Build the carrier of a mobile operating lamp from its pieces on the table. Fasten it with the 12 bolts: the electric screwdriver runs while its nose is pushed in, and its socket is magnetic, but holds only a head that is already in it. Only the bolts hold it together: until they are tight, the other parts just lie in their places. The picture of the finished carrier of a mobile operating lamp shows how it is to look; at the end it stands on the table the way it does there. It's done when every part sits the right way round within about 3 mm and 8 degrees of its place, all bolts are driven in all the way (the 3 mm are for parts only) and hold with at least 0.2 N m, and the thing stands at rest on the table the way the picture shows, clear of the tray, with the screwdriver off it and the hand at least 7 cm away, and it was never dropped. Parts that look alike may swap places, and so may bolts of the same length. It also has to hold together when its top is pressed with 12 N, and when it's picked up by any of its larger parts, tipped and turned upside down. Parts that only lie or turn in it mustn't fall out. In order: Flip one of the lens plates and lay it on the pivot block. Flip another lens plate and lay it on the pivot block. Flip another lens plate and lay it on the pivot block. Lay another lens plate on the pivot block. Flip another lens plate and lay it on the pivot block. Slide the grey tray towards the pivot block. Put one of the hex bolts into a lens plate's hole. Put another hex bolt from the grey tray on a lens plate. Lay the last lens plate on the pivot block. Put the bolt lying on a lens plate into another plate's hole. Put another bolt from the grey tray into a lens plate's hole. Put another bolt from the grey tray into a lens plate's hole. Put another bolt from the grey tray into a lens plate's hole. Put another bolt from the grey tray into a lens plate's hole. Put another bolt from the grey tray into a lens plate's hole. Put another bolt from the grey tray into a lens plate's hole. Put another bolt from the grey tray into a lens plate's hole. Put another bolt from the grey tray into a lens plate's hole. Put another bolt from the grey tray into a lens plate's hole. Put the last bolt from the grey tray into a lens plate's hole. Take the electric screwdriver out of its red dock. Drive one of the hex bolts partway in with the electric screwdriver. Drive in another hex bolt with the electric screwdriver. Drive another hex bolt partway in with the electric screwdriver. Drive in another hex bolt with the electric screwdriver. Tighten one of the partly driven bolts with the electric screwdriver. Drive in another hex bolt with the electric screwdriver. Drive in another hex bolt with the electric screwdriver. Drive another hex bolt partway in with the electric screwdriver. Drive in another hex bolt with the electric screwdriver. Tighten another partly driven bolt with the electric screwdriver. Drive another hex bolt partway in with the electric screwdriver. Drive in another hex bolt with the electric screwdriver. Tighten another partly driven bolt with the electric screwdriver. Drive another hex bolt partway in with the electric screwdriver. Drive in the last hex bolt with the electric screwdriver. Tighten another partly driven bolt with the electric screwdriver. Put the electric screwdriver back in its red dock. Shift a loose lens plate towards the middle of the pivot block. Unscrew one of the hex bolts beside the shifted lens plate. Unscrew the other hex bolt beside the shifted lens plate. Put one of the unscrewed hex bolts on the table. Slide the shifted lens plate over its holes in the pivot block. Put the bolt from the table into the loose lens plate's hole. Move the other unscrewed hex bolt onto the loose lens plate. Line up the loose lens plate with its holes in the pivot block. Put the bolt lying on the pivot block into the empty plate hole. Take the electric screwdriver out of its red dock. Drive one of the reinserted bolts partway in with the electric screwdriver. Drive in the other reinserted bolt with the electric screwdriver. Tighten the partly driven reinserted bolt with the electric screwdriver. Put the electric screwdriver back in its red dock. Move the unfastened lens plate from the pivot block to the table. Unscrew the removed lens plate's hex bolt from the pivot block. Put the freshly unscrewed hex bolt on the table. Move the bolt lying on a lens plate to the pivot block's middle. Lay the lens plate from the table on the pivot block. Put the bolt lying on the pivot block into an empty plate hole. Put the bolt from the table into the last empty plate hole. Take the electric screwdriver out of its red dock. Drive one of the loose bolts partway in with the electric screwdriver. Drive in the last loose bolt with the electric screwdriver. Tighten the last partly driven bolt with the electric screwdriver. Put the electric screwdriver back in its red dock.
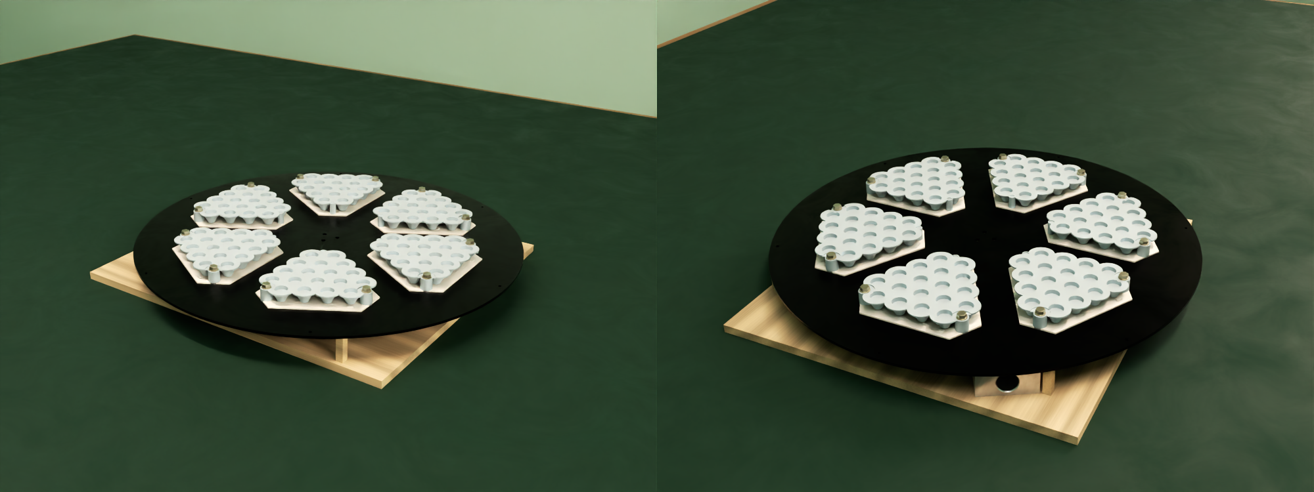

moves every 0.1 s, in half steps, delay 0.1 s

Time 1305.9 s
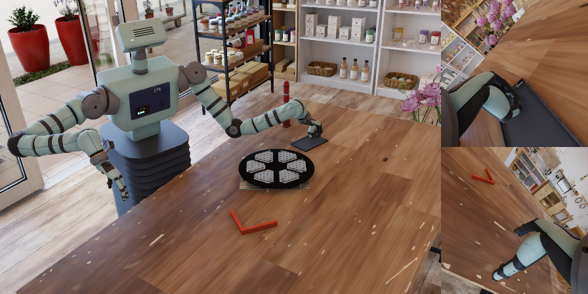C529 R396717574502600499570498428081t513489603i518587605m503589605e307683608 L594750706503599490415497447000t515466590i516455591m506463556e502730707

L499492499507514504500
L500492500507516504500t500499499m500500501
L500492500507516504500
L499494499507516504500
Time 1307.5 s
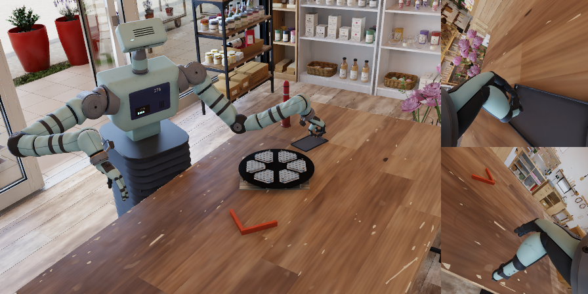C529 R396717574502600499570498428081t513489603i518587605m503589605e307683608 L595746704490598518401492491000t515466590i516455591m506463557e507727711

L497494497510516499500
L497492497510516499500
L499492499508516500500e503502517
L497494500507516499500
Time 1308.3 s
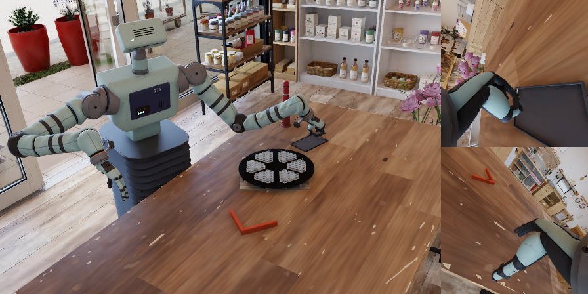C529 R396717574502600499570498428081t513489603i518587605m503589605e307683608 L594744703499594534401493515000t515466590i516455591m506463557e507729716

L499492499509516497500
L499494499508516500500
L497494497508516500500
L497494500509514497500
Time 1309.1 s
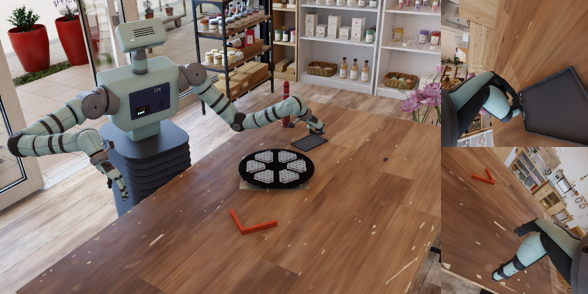C529 R396717574502600499570498428081t513489603i518587605m503589605e307683608 L594742701511588547408491538000t515466590i516455591m506463557e507730721

L497492500509516497500
L496492499508516500500
L496492499508516500500
L499492499509516497500
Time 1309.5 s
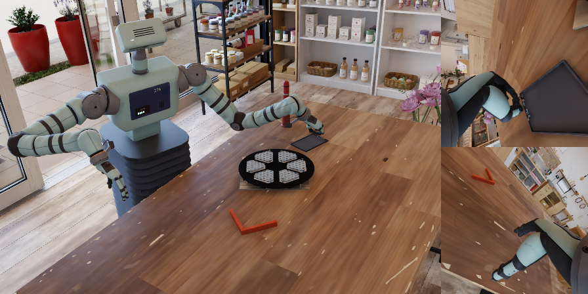C529 R396717574502600499570498428081t513489603i518587605m503589605e307683608 L594740700518584551413489548000t515466590i516455591m506463557e506730724

L499492499509516497500
L497494500509516497500
L496496499509514497500
L496494499507514496500
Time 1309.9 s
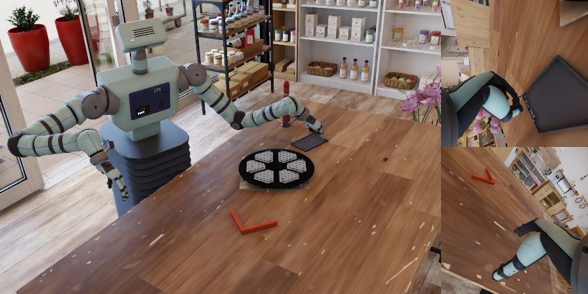C529 R396717574502600499570498428081t513489603i518587605m503589605e307683608 L594740700526580554419488557000t515466590i516455591m506463557e506730727

L497492500507516493500
L497494500506516492500
L499494501504516493500
L499494501506516494500
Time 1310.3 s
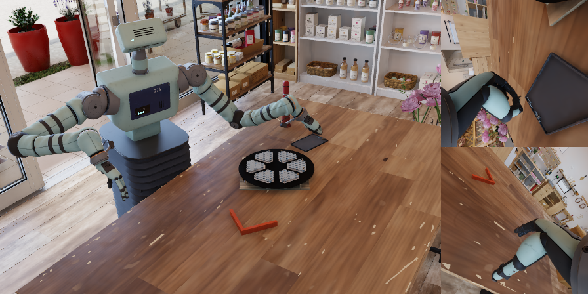C529 R396717574502600499570498428081t513489603i518587605m503589605e307683608 L594739699537576554426489566000t515466590i516455591m506463557e505731732

L497494500506516492500
L496494501506516492500
L496494501504516493500
L497494500504516493500
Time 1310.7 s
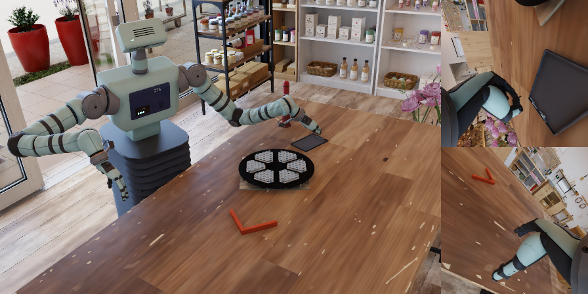C529 R396717574502600499570498428081t513489603i518587605m503589605e307683608 L593738699548571552434490575000t515466590i516455591m506463557e505731738

L496496499507516493500
L496494499507516493500
L497494503506516492500
L497494503504516493500
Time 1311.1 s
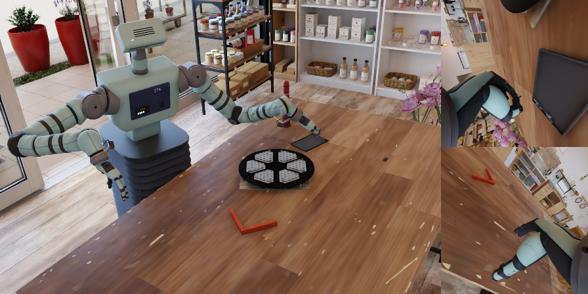C529 R396717574502600499570498428081t513489603i518587605m503589605e307683608 L593737698558565549443489582000t515466590i516455591m506463557e504731743

L496494501504516493500
L497494500506516492500
L499494501506516492500
L499494501506516494500
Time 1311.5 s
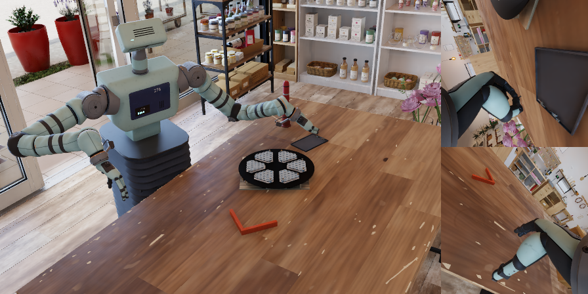C529 R396717574502600499570498428081t513489603i518587605m503589605e307683608 L592736698568559544453488588000t515466590i516455591m506463557e503729749

L497494500506516494500
L497494500506516492500
L497494500506516492500
L496494501506516492500
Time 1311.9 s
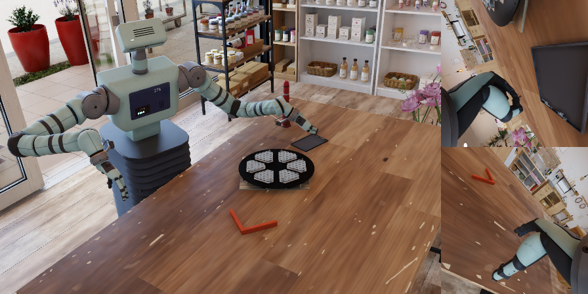C529 R396717574502600499570498428081t513489603i518587605m503589605e307683608 L592735697576553538464486592000t515466590i516455591m506463557e503727755

L496494501504516493500
L494494497504514493500
L489492489504514496500
L483490480501514499500
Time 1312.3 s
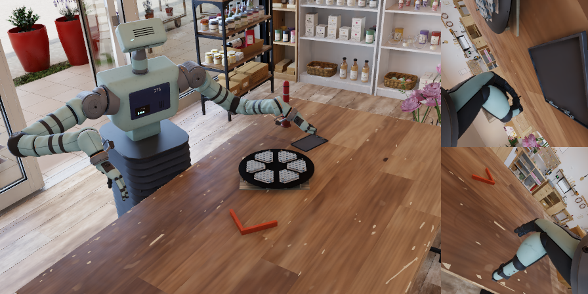C529 R396717574502600499570498428081t513489603i518587605m503589605e307683608 L590734695582548531474484595000t515466590i516455591m506463557e503725759

L479488473500514500500
L473486470500514500500
L473484470500514500500
L480488477500512500500
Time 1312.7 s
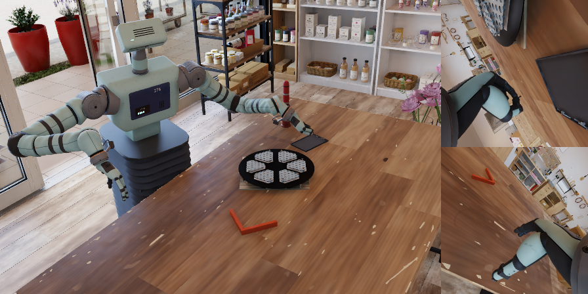C529 R396717574502600499570498428081t513489603i518587605m503589605e307683608 L585732688585548522484484597000t515466590i516455591m506463557e504724760

hold
L497496500
hold
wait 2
L493494493500504500500
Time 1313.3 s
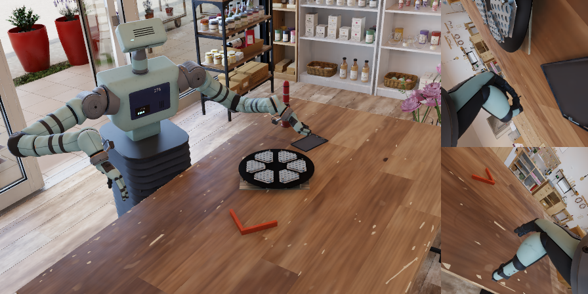C529 R396717574502600499570498428081t513489603i518587605m503589605e307683608 L584731687586548520486484598000t515466590i516455591m506463557e504723760

L485492479500508500500
L479490470499512499500
L475492466499514499500
L474496464500514500500
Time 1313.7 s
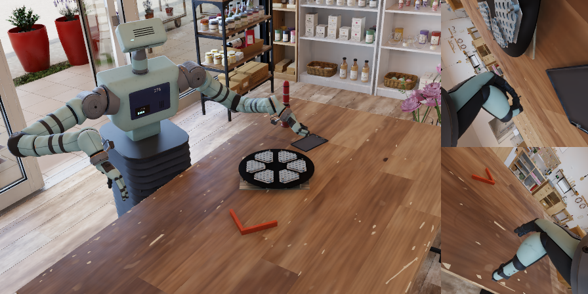C529 R396717574502600499570498428081t513489603i518587605m503589605e307683608 L581730681587547514493484598000t515466590i516455591m506463557e505723759

L472500466500514500500
L472500466500514500500
L475500466499514501500
L475500466499514501500
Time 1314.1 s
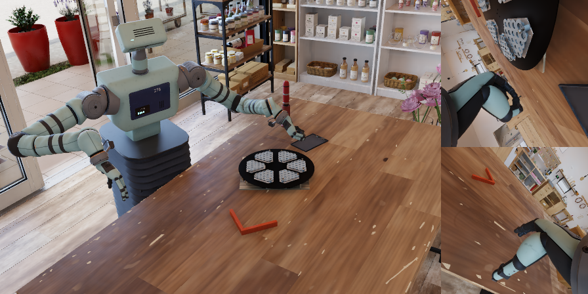C529 R396717574502600499570498428081t513489603i518587605m503589605e307683608 L575731673588547505504484599000t515466590i516455591m506463557e506723757

L472500466500514500500
L473498467500514500500
L476498470500514500500
L478500471500514500500
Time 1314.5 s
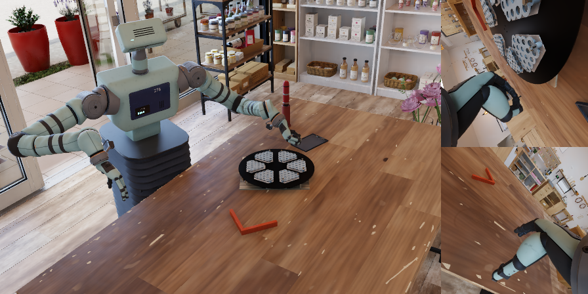C529 R396717574502600499570498428081t513489603i518587605m503589605e307683608 L569731665588547495514484598000t515466590i516455591m506463557e508723755

L479502470500514500500
L482510476499512501500e499506487
L490524487
L496532496500502500500
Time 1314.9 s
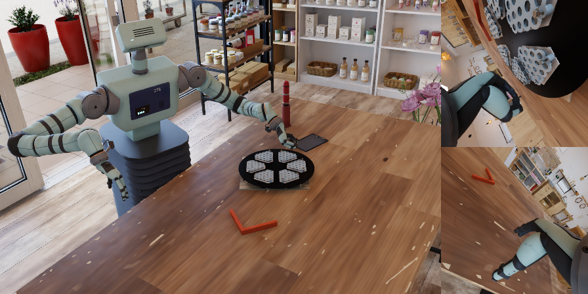C529 R396717574502600499570498428081t513489603i518587605m503589605e307683608 L565733659587548487523484596000t515466590i516455591m506463557e507724753

L497532500
L499526504
L497516503
L499506501
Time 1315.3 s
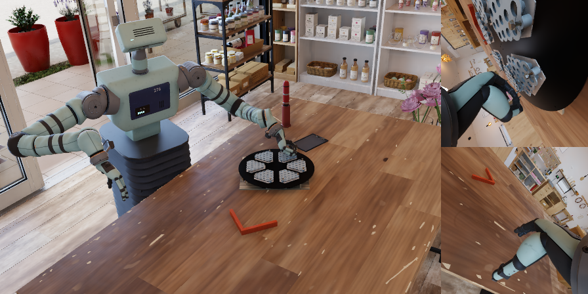C529 R396717574502600499570498428081t513489603i518587605m503589605e307683608 L564740658587547487523484596000t515466590i516455591m506463557e505726753

hold
hold
L499498501
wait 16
L497498503
hold
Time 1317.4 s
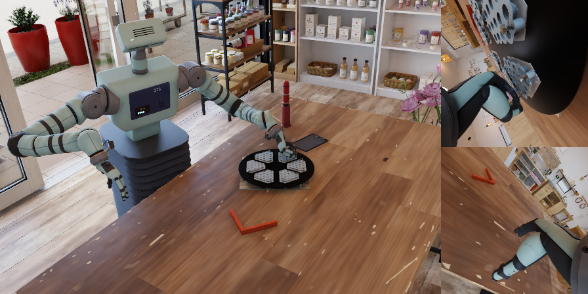C529 R396717574502600499570498428081t513489603i518587605m503589605e307683608 L564741658587548487523484596000t515466590i516455591m506463557e505726753

L496500504
hold
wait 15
L500498503
L500500503
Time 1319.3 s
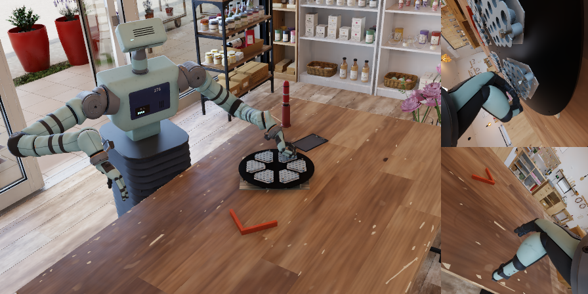C529 R396717574502600499570498428081t513489603i518587605m503589605e307683608 L564742659587548487523484596000t515466590i516455591m506463557e505726754

hold
L500500500
hold
L500498500t501499499
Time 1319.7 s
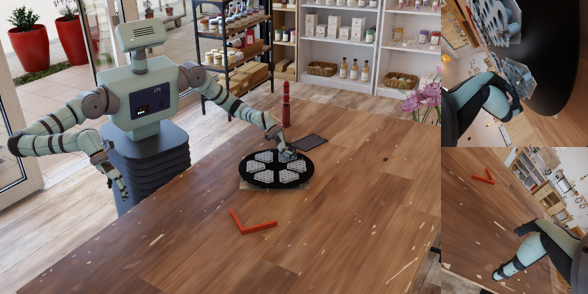C529 R396717574502600499570498428081t513489603i518587605m503589605e307683608 L564742659587548487523484596000t515466590i516455591m506463557e504727754

L499498499
hold
hold
hold
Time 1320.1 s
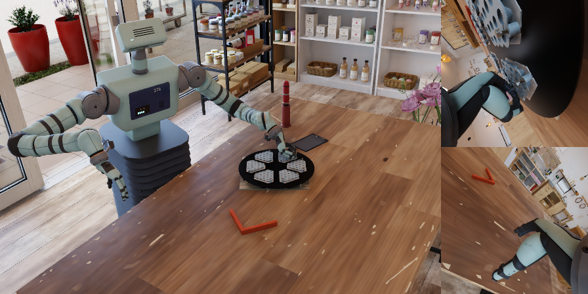C529 R396717574502600499570498428081t513489603i518587605m503589605e307683608 L564743658587548487523484596000t515466590i516455591m506463557e504727753

hold
hold
hold
hold
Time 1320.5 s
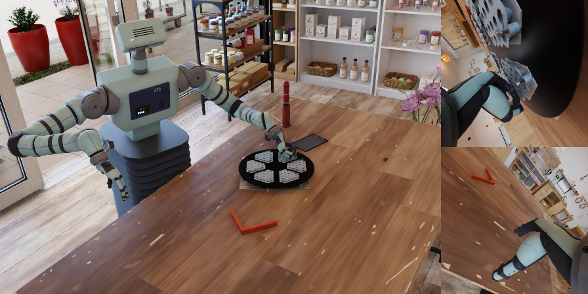C529 R396717574502600499570498428081t513489603i518587605m503589605e307683608 L564743658587548487523484596000t516466590i516455591m506463557e504727753

hold
hold
hold
hold
